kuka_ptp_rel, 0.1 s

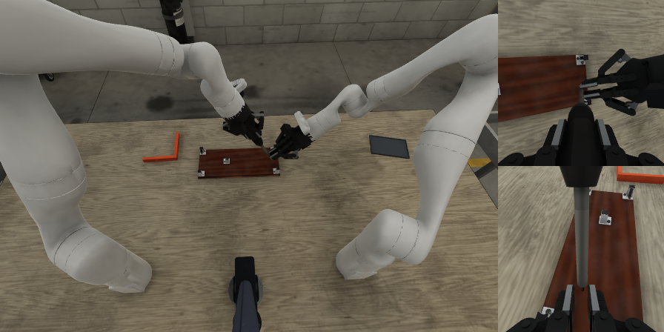R joints -30 56 -39 111 -30 37 129, 440 -131 79, -13 76 -64, 99 17 0, 13. L joints 31 22 -8 104 -20 35 -20, 424 -42 216, 12 -41 -90, -9 -91 40, 28. Camera -90 -4 813, 55 -3 -84, -5 -100 0

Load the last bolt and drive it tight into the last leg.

R: PTP_REL {A1 -0.26, A2 -0.17, A3 0.05, A4 -0.03, A5 0.14, A6 0.34, A7 -0.02}
L: PTP_REL {A1 -0.01, A2 -0.23, A3 0.03, A4 -0.07, A5 0.06, A6 0.30, A7 -0.10}
L: GRIP(0.4)
